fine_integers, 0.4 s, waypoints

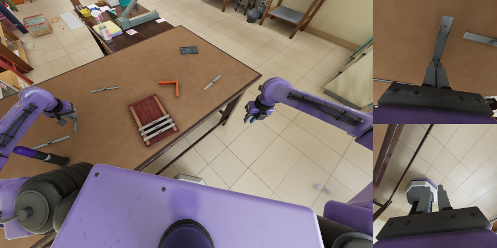R 479 -231 112, 0 0 -100, 16 -99 0, 19. L 354 678 75, 17 25 -95, -60 79 10, 7. Base. Camera 114 12 647, 47 9 -88, 19 -98 0
47905,-23068,11193,-31286,-2448,-36,1862,35361,67803,7537,-9015,27408,2718,663,0,0,0

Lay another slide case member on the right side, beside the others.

47911,-23091,11181,-31280,-2448,-44,1862,39000,54425,7225,-1730,28587,729,44,-1,1,-1
